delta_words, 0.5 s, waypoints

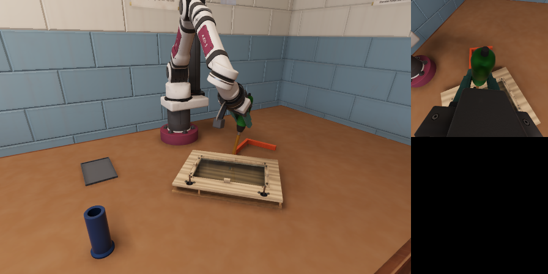R 125 248 686, 35 68 64, 78 17 -60, 31. Camera 426, 1 40 91, 100 -2 0

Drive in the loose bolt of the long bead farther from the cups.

R right 82 up 2 near 12 tipnear 5 cw 11 tipright 8 close 31
